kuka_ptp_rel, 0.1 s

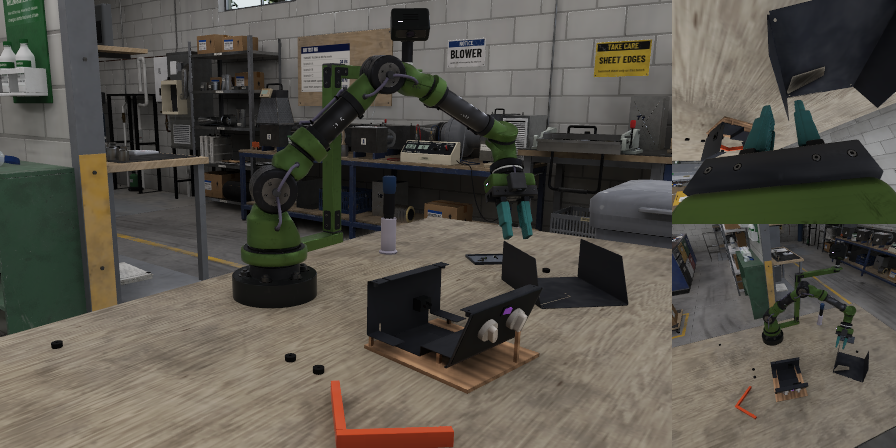R joints -53 40 6 79 -60 85 91, 357 346 122, 36 -35 -86, 69 72 0, 30. Camera 821 -805 378, -62 76 -20, 77 64 0

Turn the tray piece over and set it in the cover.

PTP_REL {A1 0.12, A2 0.12, A3 0.01, A4 0.20, A5 0.04, A6 -0.39, A7 0.25}
